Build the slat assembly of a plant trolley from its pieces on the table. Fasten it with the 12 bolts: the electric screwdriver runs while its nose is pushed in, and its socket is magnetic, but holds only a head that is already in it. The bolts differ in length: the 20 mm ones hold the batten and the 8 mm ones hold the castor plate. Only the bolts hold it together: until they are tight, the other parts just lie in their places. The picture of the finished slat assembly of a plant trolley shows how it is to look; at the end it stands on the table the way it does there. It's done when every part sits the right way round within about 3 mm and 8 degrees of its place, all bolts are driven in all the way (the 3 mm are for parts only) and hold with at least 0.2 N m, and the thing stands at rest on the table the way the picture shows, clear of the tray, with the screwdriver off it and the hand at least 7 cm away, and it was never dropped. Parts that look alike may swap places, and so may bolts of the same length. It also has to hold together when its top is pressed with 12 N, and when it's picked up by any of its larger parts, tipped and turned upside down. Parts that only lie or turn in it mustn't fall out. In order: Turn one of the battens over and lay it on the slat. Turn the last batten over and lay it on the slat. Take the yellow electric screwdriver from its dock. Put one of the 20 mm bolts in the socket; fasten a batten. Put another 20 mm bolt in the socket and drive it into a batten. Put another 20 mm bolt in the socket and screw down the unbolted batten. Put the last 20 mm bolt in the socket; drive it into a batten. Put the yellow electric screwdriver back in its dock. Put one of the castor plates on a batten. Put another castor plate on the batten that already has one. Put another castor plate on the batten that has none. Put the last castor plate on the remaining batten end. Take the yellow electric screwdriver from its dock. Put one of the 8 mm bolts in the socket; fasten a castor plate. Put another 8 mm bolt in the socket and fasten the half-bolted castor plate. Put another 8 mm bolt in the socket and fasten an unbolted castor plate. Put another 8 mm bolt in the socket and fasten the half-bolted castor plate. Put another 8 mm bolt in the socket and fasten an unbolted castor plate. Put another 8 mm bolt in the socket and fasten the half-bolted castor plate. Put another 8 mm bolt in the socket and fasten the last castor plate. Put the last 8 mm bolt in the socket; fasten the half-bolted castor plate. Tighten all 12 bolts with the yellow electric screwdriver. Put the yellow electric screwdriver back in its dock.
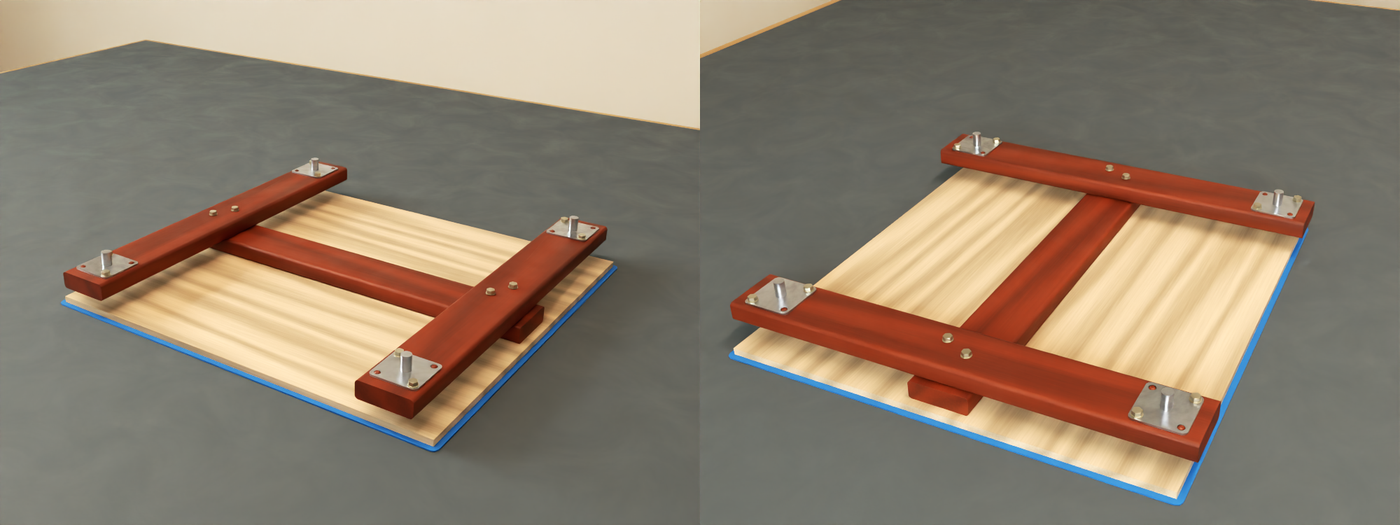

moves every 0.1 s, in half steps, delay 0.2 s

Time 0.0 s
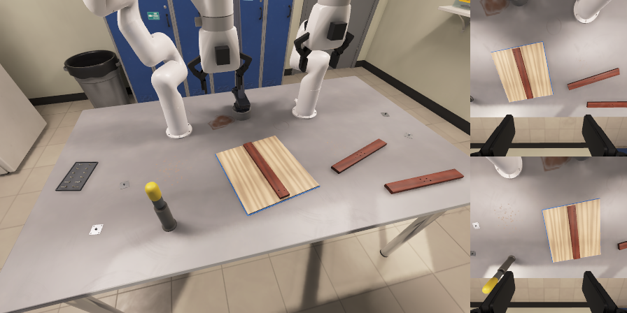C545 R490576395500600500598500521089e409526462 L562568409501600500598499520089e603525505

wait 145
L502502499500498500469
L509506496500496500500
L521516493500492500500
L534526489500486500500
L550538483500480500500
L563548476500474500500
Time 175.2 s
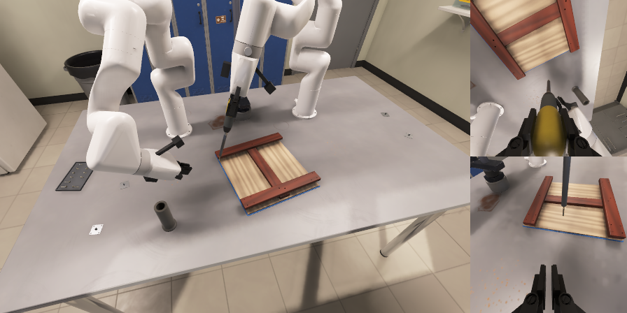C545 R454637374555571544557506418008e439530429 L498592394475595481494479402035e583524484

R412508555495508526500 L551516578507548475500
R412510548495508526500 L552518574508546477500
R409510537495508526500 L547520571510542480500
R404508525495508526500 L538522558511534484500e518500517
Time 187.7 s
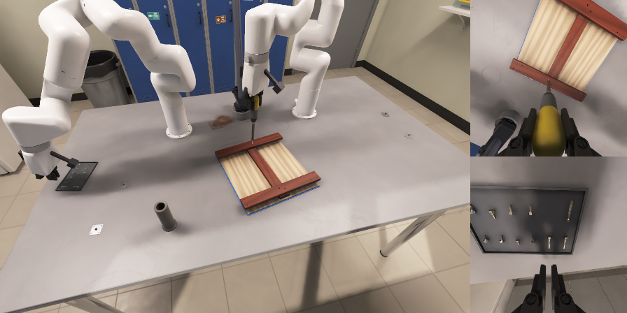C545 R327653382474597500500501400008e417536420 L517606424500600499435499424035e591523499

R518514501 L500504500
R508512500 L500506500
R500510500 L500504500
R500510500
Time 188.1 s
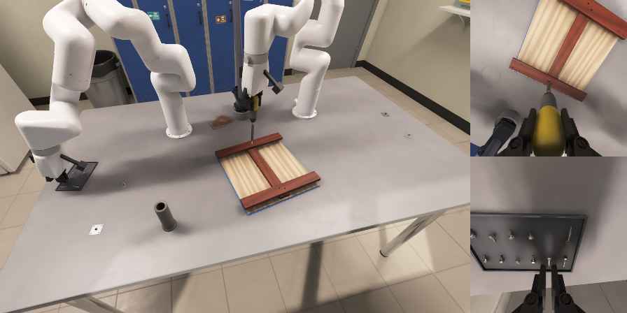C545 R333657382474597500500501400008e419536420 L517607425500600499435500424035e591523499

R500506500
R500506500 L500498500
hold
hold
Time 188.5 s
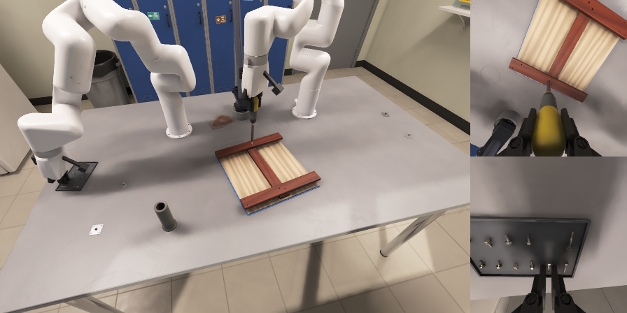C545 R333659382474597501501501400008e418536419 L517608425500600499435500424035e591523499

R500504500500500500495
hold
hold
R501502502500502500494
hold
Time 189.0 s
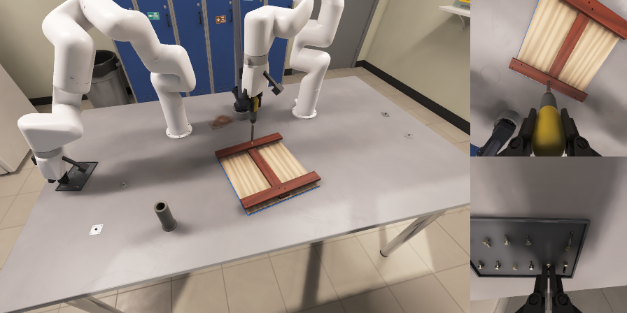C545 R333659382474597500501500400003e418536419 L517608425500600499435500424035e591523499

hold
hold
hold
hold
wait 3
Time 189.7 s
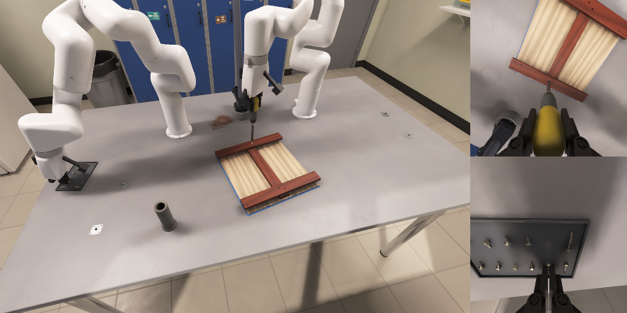C545 R333659382474597500500500400002e418536419 L517608425500600499435500424035e591523499

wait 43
L500500500
R500500500 L500504500
R500496500 L499508502
R500486500e512496503 L500510500
R501474498 L500508500
R507464498502498499500 L502506501
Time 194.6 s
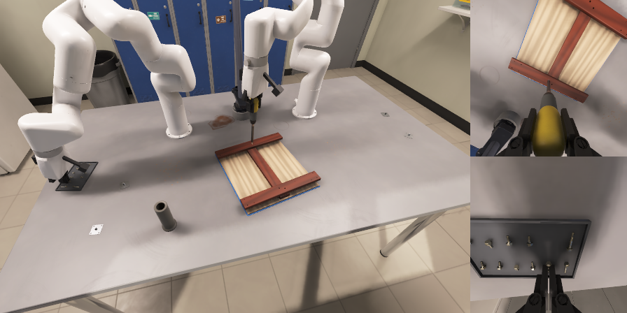C545 R334659382474597501500501400002e418536419 L517609425500600499435500424035e591523498

R519460497505496497500 L499504502
R539460492506494493500
R560468494509494488500
R579476493511492484500 L498500499
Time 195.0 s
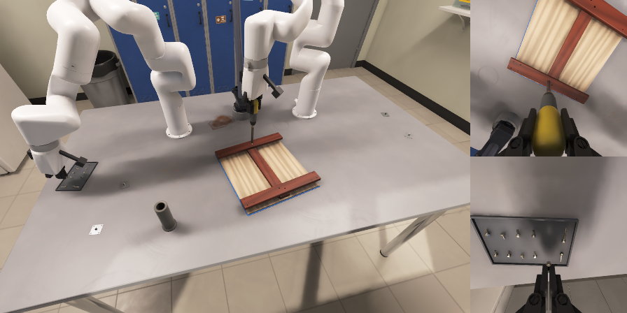C545 R337651381476597501502502400002e422533423 L517611425500600499435499424035e591523498

R594484489514488481500 L499500498
R601490486514488479500 L501500498
R608490484515486477500 L504500499
R612490485513486477500
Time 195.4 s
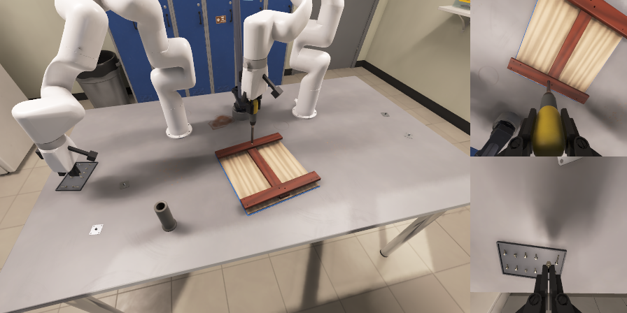C545 R354646379487599508510509401002e426528433 L517611425501600499435500424035e590523498

R614490486513486477500
R607492488513488477500 L501500502
R608490484511488476500 L501502502
R608488484511486476500 L500502500
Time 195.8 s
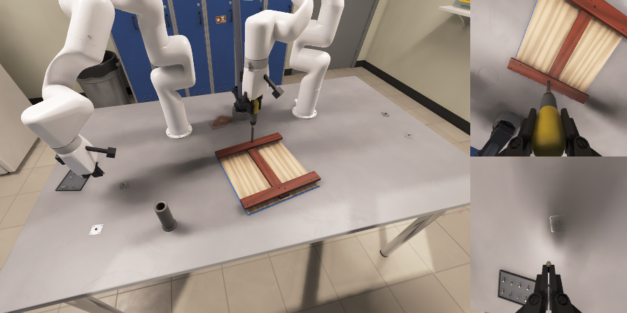C545 R378644377502599516522516404002e427526440 L517611425500600499435499424035e591523498

R608486484509486475500 L501506498
R608488484509488474500 L500512500
R604490483509488475500e522506479 L502516501
R606492484507488475500 L501516502
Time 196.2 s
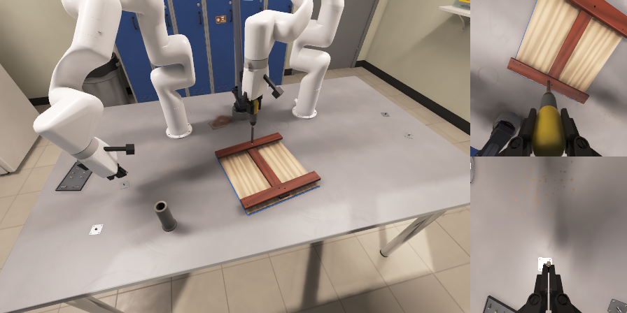C545 R401641374516596524534518408002e428525440 L517611425500600499435500424035e591523498

R605492487507488475500 L503516503
R607488488507488473500
R611486487505488472500
R605486487505490474500 L502516501
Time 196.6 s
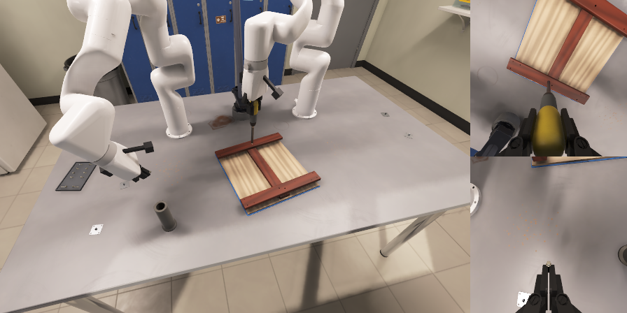C545 R424639371531590532546516412002e432526437 L517612425500600499435500424035e590523498

R608488486505490472500
R604490485503490474500
R599490488503492476500 L503516503
R593490494502494478500
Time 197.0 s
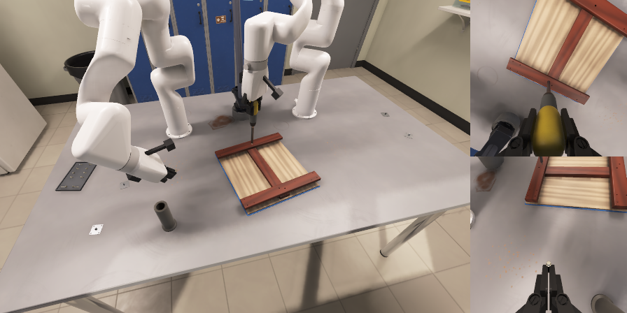C545 R447636368544581538555509417002e436528432 L517612425500600500435500424035e590523498

R579492501501496482500e519506491
R559494504502496486500
R543496508500498492500
R526498511
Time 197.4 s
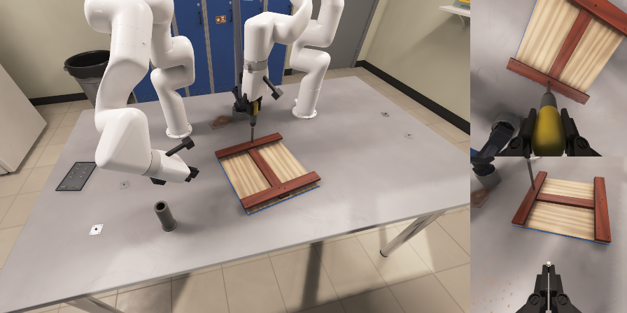C545 R465634367553574542560502420002e440530429 L517612425500600499435500424035e590523498

R517498513501500498500 L501516502
hold
R501500502
hold
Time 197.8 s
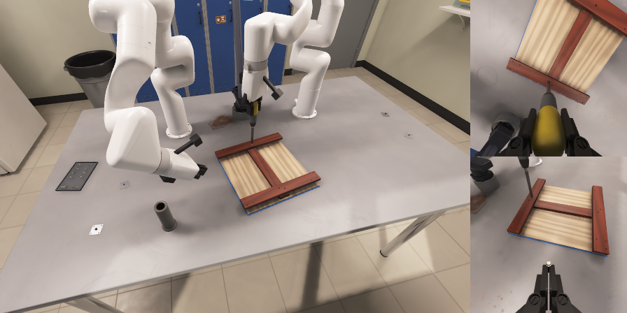C545 R471634369555572542561500421002e441530431 L517612425500600499435500424035e590523498

L503516503
R500500500
hold
hold
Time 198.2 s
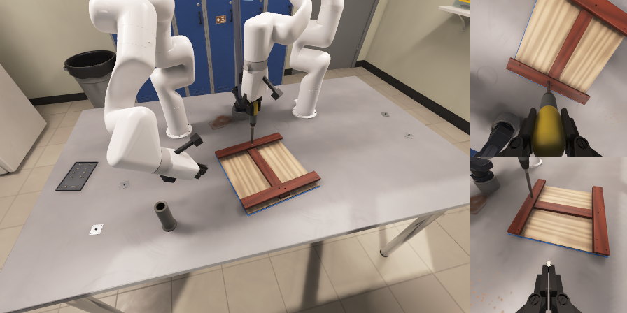C545 R471634369555572543561500421002e441530431 L517612425500600499435500424035e590523497

hold
hold
hold
L504516501
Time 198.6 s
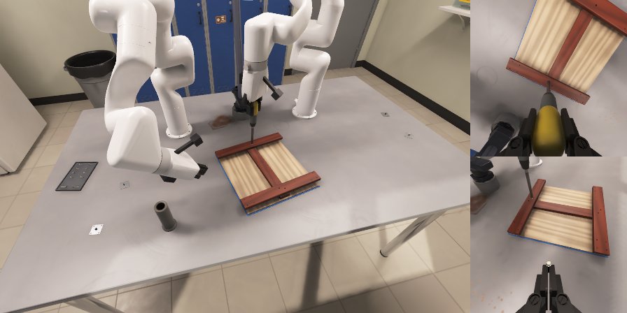C545 R471634369555572543561500421002e441530431 L517612425500600499435500424035e590523498

hold
hold
hold
hold
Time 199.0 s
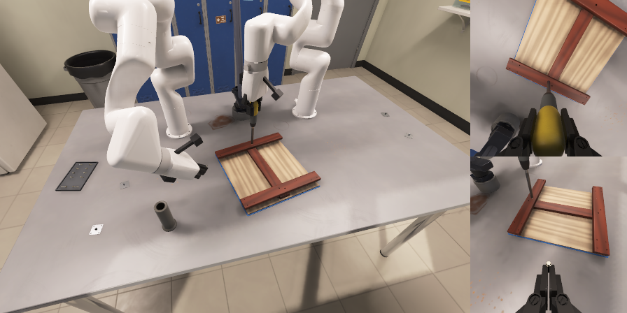C545 R471634369555572543561500421002e441530431 L517613425500600499435500424035e590523498

hold
hold
hold
L501516502
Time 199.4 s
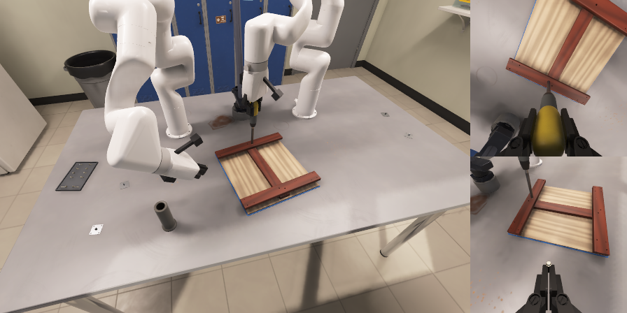C545 R471634369555572543561500421002e441530431 L517613425500600499435500424035e590523498

hold
hold
hold
hold
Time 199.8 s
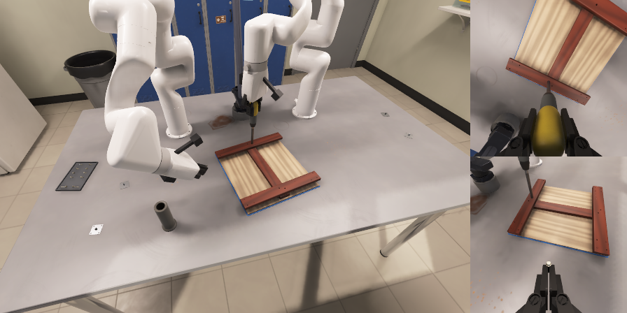C545 R471634369555572543561500421002e441530431 L517613425500600499435500424035e590523497

L503516503
hold
hold
hold
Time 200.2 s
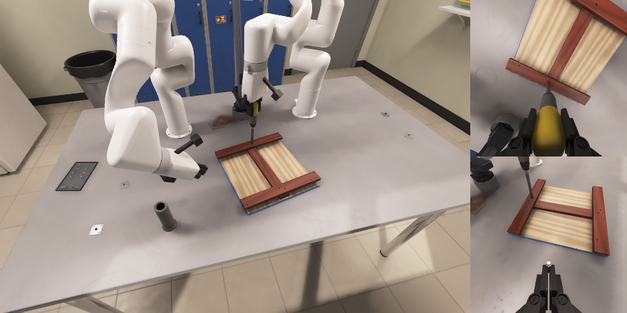C545 R471634369555572543561500421002e441530431 L517613425500600499435500424035e590523497

hold
hold
hold
hold
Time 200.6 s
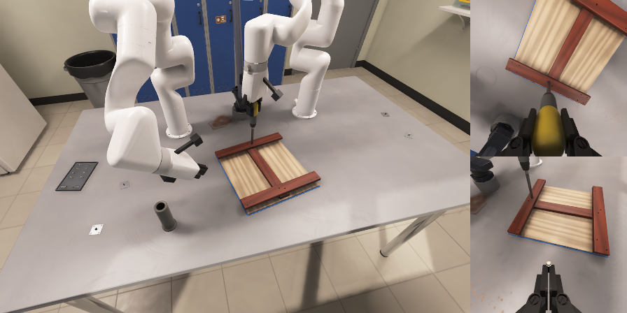C545 R471634369555572543561500421002e441530431 L517613425500600499435499424035e590523498

hold
hold
hold
hold
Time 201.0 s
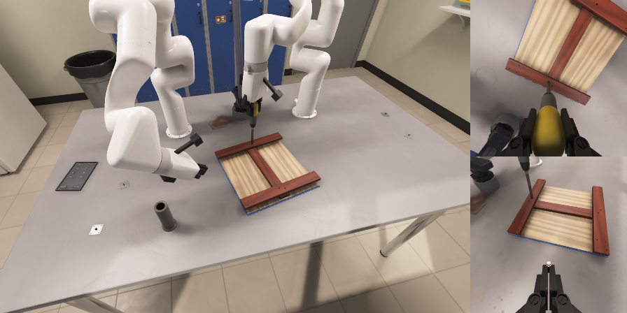C545 R471634369555572543561500421002e441530431 L517613425500600499435499424035e590523498

hold
hold
hold
hold
